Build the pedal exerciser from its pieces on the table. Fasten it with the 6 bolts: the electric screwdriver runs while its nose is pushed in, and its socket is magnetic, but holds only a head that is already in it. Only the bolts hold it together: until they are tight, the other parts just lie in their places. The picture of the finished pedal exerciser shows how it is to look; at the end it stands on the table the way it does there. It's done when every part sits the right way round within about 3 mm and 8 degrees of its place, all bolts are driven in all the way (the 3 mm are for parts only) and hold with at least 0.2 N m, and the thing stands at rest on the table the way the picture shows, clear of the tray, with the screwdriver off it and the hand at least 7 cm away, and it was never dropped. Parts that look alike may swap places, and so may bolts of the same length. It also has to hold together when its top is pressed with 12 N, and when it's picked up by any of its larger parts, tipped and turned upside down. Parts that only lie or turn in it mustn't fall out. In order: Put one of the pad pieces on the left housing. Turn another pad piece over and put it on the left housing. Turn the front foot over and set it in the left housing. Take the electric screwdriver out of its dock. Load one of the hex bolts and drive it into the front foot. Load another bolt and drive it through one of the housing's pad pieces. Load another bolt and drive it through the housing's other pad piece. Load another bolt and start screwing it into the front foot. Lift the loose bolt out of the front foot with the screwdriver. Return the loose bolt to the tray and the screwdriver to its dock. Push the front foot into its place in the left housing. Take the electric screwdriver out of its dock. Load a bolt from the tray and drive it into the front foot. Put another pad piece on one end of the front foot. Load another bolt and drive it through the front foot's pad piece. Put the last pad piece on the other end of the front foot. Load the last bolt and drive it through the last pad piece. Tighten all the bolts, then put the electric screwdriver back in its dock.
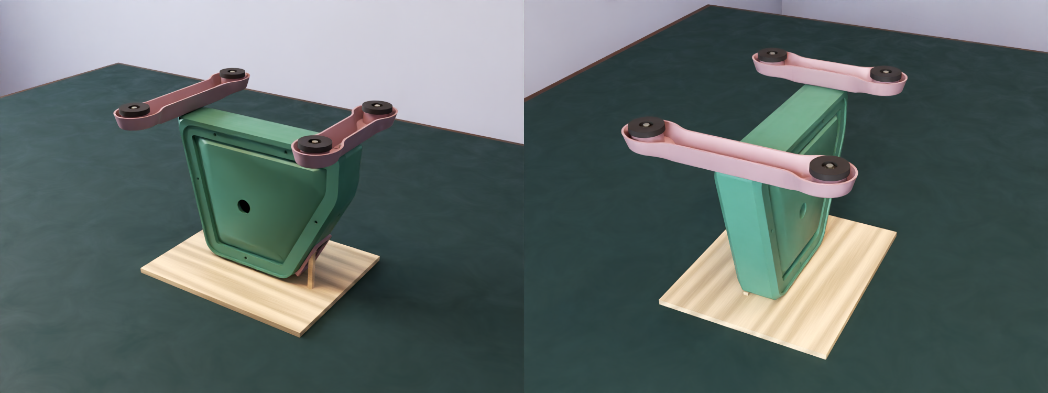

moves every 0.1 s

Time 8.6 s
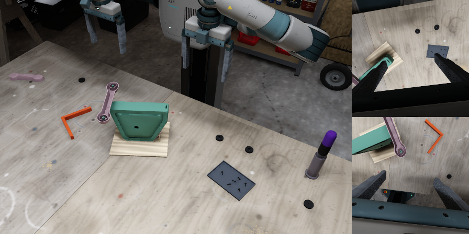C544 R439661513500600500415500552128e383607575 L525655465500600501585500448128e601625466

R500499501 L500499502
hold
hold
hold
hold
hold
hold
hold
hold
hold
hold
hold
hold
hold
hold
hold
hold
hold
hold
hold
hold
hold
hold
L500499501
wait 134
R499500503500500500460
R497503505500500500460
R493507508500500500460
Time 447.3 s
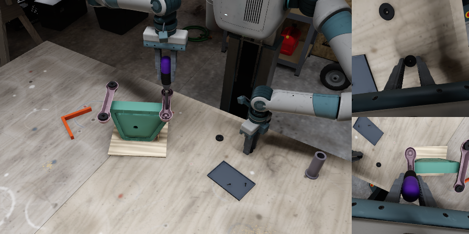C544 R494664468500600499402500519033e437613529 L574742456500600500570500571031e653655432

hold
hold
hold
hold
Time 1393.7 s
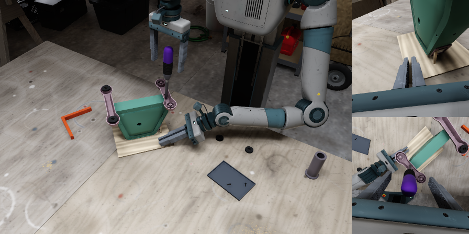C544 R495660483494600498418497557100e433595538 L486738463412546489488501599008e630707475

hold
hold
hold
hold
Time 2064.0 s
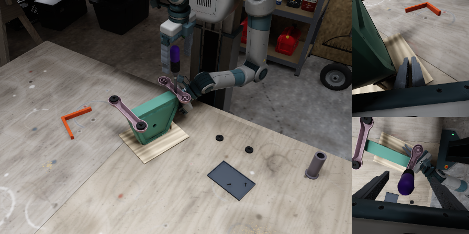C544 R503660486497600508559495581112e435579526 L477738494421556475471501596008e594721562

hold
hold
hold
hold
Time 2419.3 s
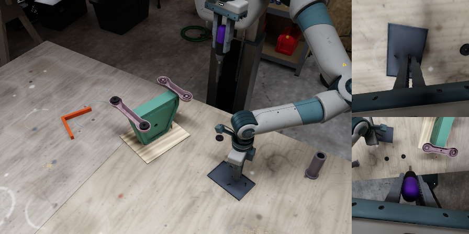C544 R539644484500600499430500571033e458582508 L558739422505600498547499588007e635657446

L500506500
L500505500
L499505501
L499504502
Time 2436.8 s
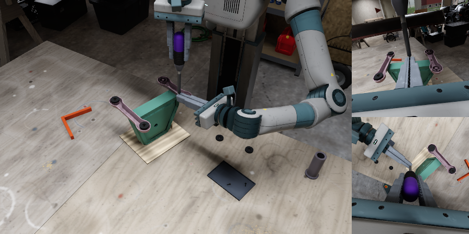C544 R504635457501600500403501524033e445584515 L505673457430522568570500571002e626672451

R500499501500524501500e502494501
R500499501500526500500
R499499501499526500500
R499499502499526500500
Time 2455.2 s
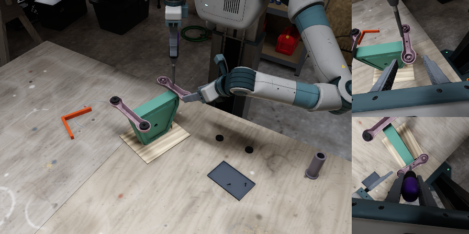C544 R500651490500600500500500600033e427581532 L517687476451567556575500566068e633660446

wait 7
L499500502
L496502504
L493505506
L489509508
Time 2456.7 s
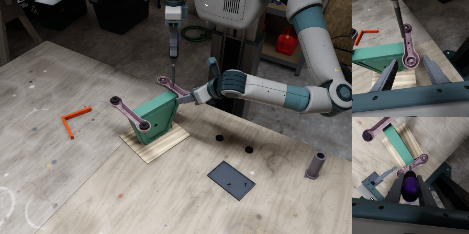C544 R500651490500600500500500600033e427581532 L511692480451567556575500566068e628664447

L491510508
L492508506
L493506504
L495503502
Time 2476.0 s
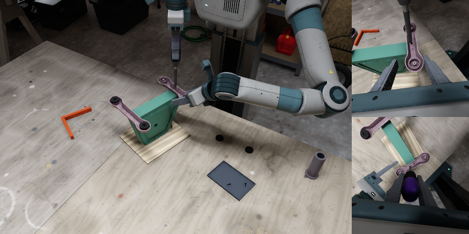C544 R502655490500600500500500600033e428583530 L507695480451567556575500566068e624666448

R503514502
R501509502 L500499502
hold
hold
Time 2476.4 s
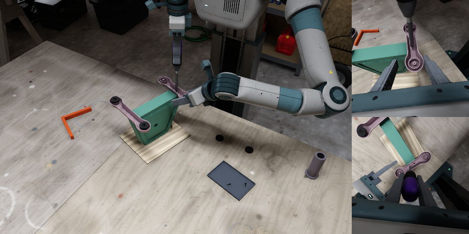C544 R503659490500600500500500600033e428585529 L507695480451567556575500566068e624667447

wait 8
R500499502
R500500502
R500502502
R500503502
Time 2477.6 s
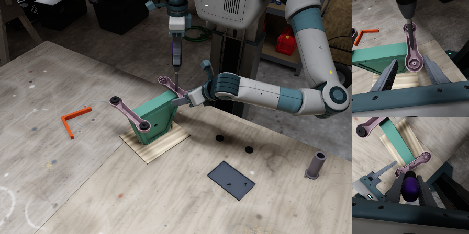C544 R503660490500600500500500600033e428586529 L507695480451567556575500566068e624667447

R500504502
R500504502
R500504502
R500504502
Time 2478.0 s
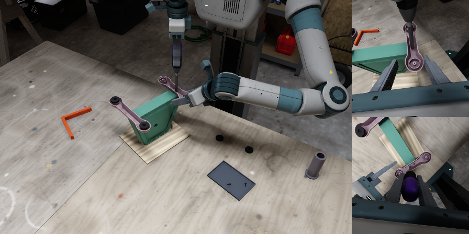C544 R503661490499600499500501600033e428587529 L507695480451567556575500566068e624667447

R500504502
R500498502
hold
hold
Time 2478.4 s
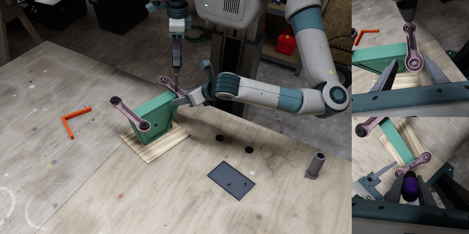C544 R503661490499600499500501600033e428587529 L507695480451567556575500566068e624667448

hold
hold
hold
hold
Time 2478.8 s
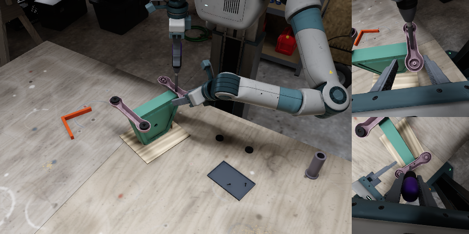C544 R503661490499600499500501600033e428587529 L507695480451567556575500566068e624667447

hold
hold
hold
hold
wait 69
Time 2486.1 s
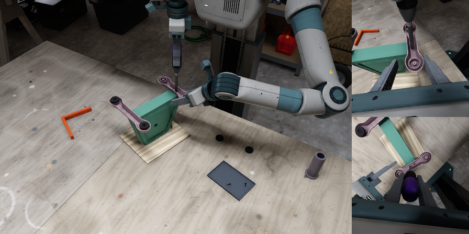C544 R503661490499600499500501600033e428587529 L507695480451567556575500566068e624667447

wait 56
R500499502
R500502502501500499500
R500504502
R500506502
R500506502
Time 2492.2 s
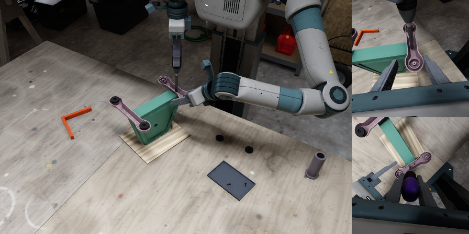C544 R502662490500600499500501600033e427587529 L507695480451567556575500566068e624666447

hold
hold
hold
R500504502
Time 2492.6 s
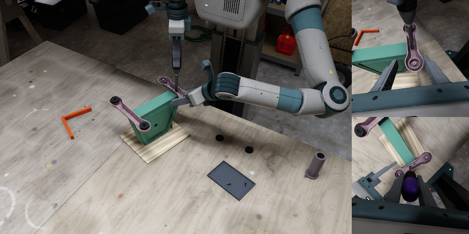C544 R502662490500600499500501600033e427588529 L507695480451567556575500566068e624667448

hold
hold
R500504502
hold
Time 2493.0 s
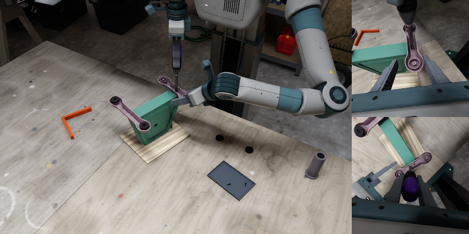C544 R502662490500600499500501600033e427588529 L507695480451567556575500566068e624667448

hold
hold
hold
hold
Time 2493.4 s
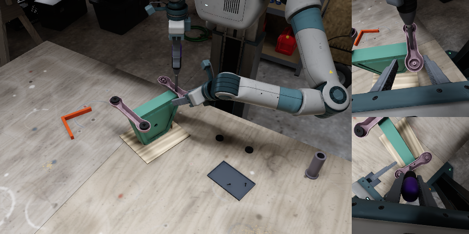C544 R502663490500600500500500600033e427588529 L507695480451567556575500566068e624667448

hold
hold
Re496534495
hold
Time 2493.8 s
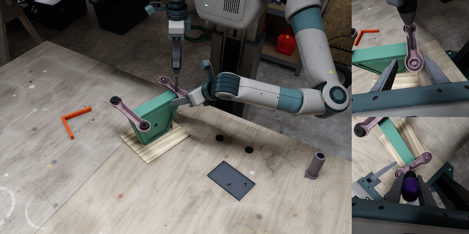C544 R502663490500600500500500600033e427589529 L507695480451567556575500566068e624667448

hold
hold
hold
hold
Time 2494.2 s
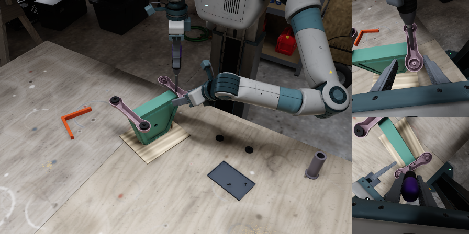C544 R502663490500600500500500600033e426595528 L507695480451567556575500566068e624667447

hold
R500504502
R500505502
hold
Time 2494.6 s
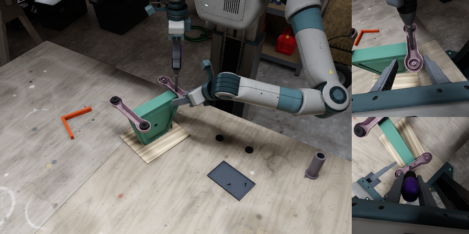C544 R502663490500600500500500600033e426596528 L507695480451567556575500566068e624667447

hold
hold
hold
R501504502
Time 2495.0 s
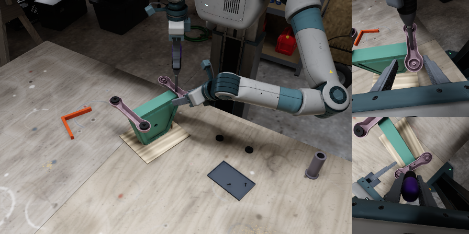C544 R502663490500600500500500600033e426596528 L507695480451567556575500566068e624667447

hold
R501505502
hold
R500504502
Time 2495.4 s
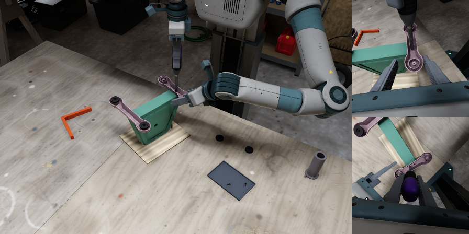C544 R502663490500600500500500600033e427596528 L507695480451567556575500566068e624667448

hold
hold
R500504502
hold
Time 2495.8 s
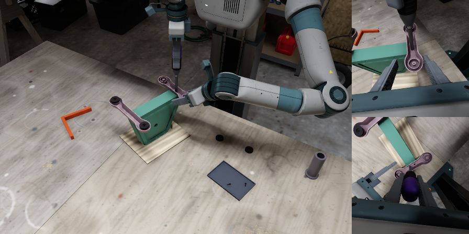C544 R502663490500600500500500600033e426596528 L507695480451567556575500566068e624667448

hold
hold
hold
R500504503
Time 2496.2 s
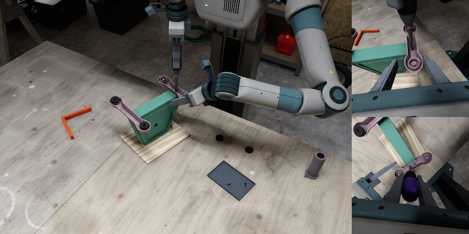C544 R502663490500600500500500600033e426596528 L507695480451567556575500566068e624667448

hold
hold
Re499535495
hold
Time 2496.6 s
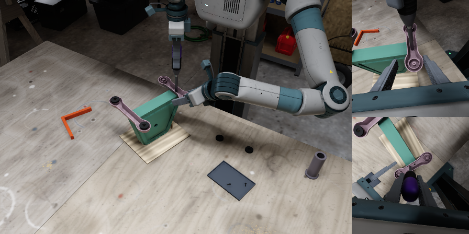C544 R502663490500600499500501600033e426597528 L507695480451567556575500566068e624666448

hold
hold
hold
hold
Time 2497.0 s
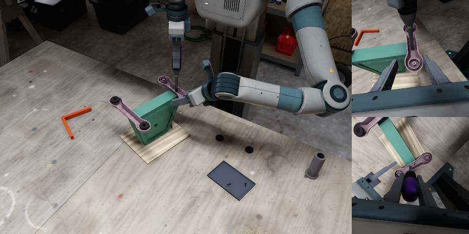C544 R502663490500600499500501600033e426604526 L507695480451567556575500566068e624665448

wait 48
L501499501
L502499501
L505496501
L509491499
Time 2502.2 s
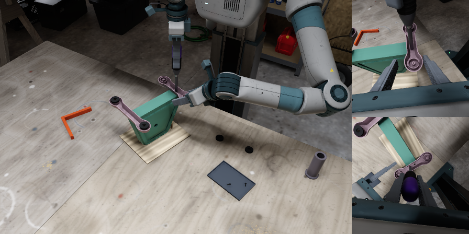C544 R502663490500600499500501600033e426604526 L508695480451567556575500566068e625665448

L514485494
L518478487
L521473481
L522470477
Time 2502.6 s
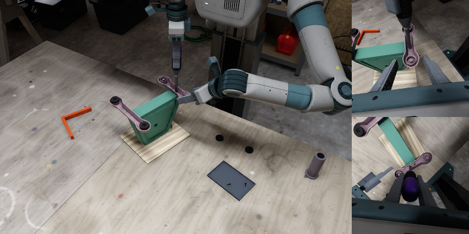C544 R502663490500600499500501600033e426604526 L512691478451567556575500566068e629662447

L521472478
L516477482
L510484488
hold
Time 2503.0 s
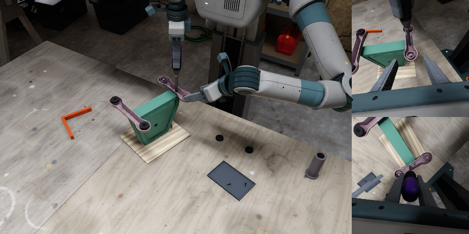C544 R502663490500600499500501600033e426604526 L519682470451567556575500566068e634656445

hold
hold
hold
hold
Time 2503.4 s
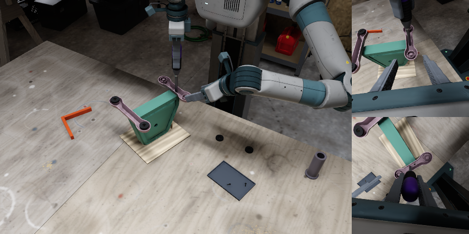C544 R502663490500600499500501600033e426604526 L519681470451567556575500566068e634656445

hold
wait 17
R501504502501500501500
R506502500503500505500
R511500497505500509500
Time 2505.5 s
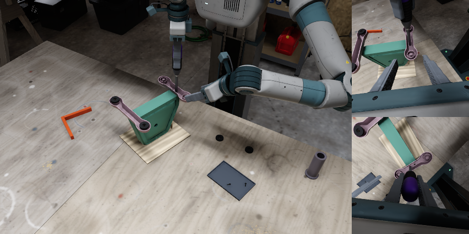C544 R503663490499600500500500600033e427603526 L519681470451567556575500566068e634656445

R518500495507500514500e544476464
R522502493509500518500e556465459
R524504493509500520500e565459459 L501499501
R523506493509500519500e568462463
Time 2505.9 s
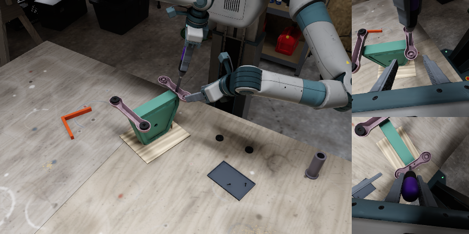C544 R509663487481598508501492600033e443593514 L519681470451567556575500566068e634656445

R519506494508500517500e561471471
R514506496506500513500e549480479
R508504498504500508500
hold
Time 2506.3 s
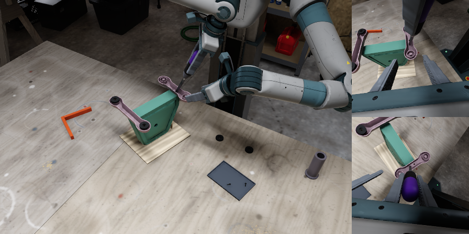C544 R514665485464592515503485599033e460585506 L519681470451567556575500566068e634656445

hold
R499502502
hold
hold
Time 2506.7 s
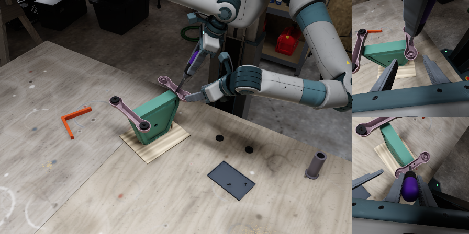C544 R514665485464592515503485599033e462585505 L519681470451567556575500566068e634656445

hold
hold
hold
hold
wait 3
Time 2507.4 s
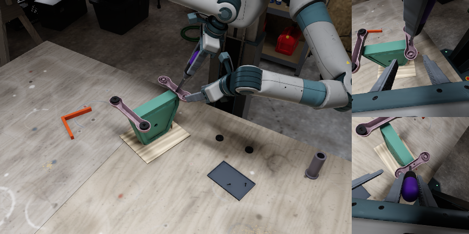C544 R514665485464592516503485599033e462585505 L519681470451567556575500566068e634656445

hold
hold
hold
hold
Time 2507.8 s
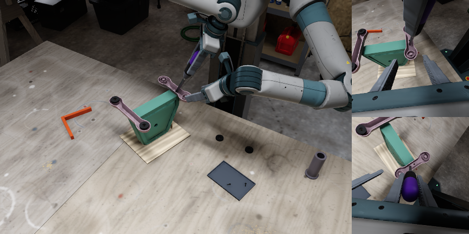C544 R514665484464592516503485599033e462585505 L519681470451567556575500566068e634656445

hold
hold
hold
hold
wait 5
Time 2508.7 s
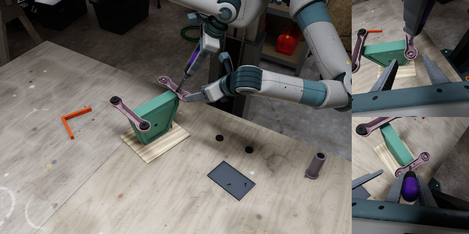C544 R514665485464592516503485599033e462585505 L519681470451567556575500566068e634656445

hold
hold
hold
hold
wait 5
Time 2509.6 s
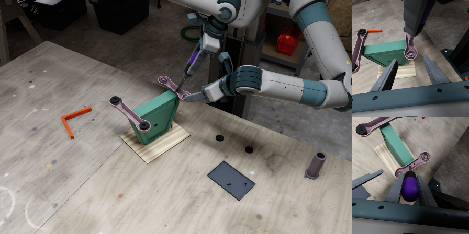C544 R514665485464592516503485599033e462585505 L519681470451567556575500566068e634656445

hold
hold
hold
hold
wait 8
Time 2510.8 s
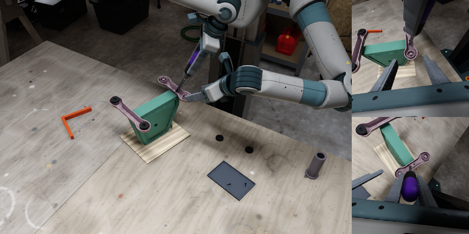C544 R514665485464592516503484599033e462585505 L519681470451567556575500566068e634656445

hold
hold
hold
hold
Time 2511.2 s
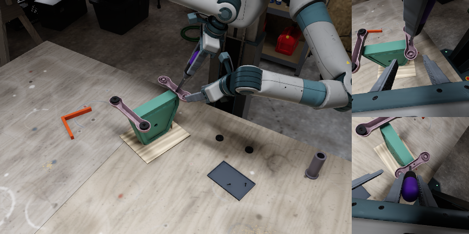C544 R514665485464592516503484599033e462585505 L519681470451567556575500566068e634656445

hold
hold
hold
hold
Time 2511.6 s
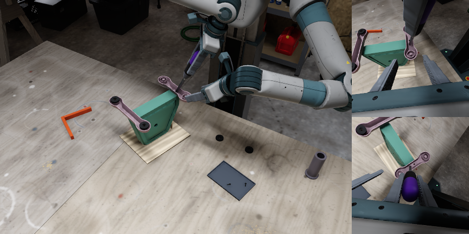C544 R514665485464592516503484599033e462585505 L519681470451567556575500566068e634656445

hold
hold
hold
hold
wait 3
